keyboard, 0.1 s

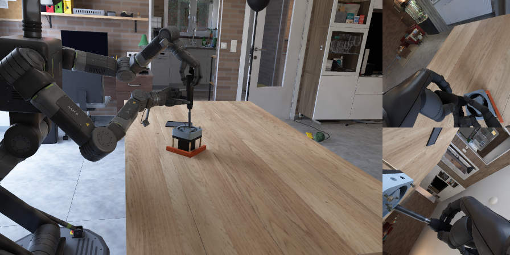R -1 312 1344, 100 -1 -4, 4 -1 100, 20, tips 14 24 125, 25 58 124, 8 61 123, -10 43 56, -22 42 51. L 6 231 1339, 2 100 1, -95 1 31, 22, tips 15 -25 124, 24 -59 123, 10 -66 125, -10 -43 55, -22 -42 50. Base. Camera 536, 2 31 95, 100 -5 0

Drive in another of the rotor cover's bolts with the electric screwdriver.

R> x15 L> x15 index 0 -1 0
